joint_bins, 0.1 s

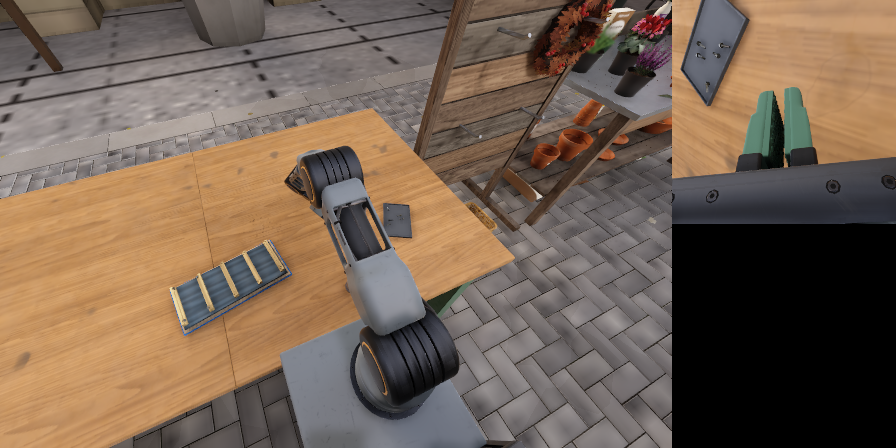R joints 0 63 75 -35 78 8, 523 -102 70, -45 -57 -69, -33 82 -47, 6. Torso joints 514. Base. Camera 9 138 774, 56 -23 -79, -38 -92 0

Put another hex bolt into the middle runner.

121 126 129 138 127 150 0 128 128 128 128
